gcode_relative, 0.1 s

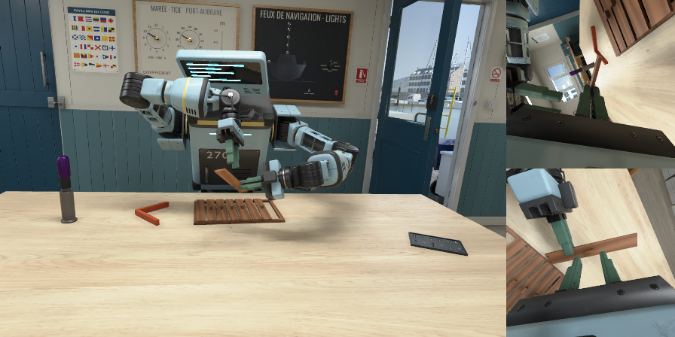R 550 -5 985, 57 4 -82, 77 -38 51, 34. L 551 27 913, -29 -92 -25, 57 5 -82, 4. Base. Camera 1498 -50 1194, -97 11 -23, 10 99 4

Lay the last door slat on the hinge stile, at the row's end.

T1 G91 G1 X4.1 Y0.2 Z-7.2
T2 G91 G1 X0.0 Y0.0 Z0.0 A0.0 B0.0 C0.0 S0.0
